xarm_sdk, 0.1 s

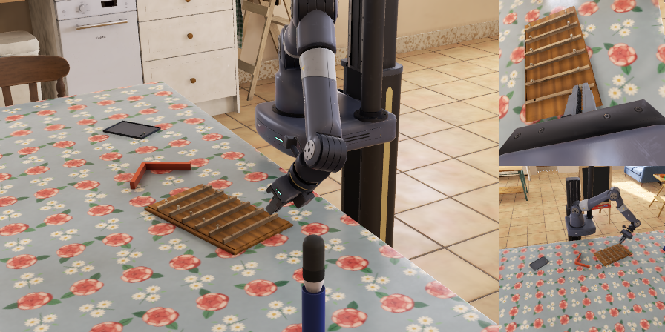R 339 365 48, 21 -62 -76, -95 -32 0, 6. Base. Camera 1001 1652 773, -39 -83 -40, -90 44 -3
arm.set_servo_cartesian([338.9, 364.5, 47.7, 180.0, -40.9, -71.6])
arm.set_gripper_position(46)
base.move(0.0, 0.0, 0.0)

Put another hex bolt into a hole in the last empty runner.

arm.set_servo_cartesian([338.9, 363.9, 45.1, 180.0, -40.9, -71.6])
arm.set_gripper_position(2)
